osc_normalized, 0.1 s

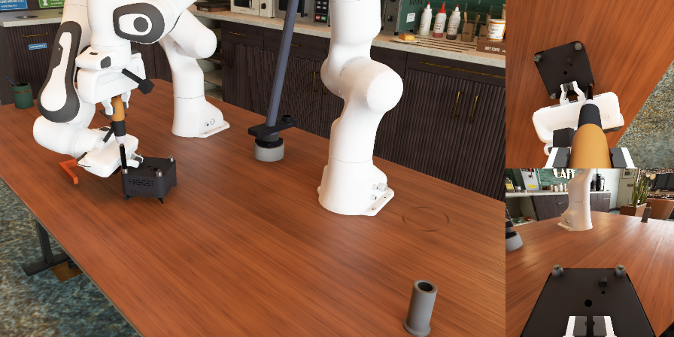R 451 -55 854, -59 77 -25, 79 61 0, 5. L 495 -37 1022, 1 -3 -100, 92 39 0, 34. Camera 975 980 1368, -61 -66 -43, -74 67 1

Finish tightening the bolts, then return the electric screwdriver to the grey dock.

[0.000, 0.000, 0.000, 0.000, 0.000, 0.000, 0.81, -0.004, 0.004, 0.025, 0.000, 0.000, 0.000, 0.31]
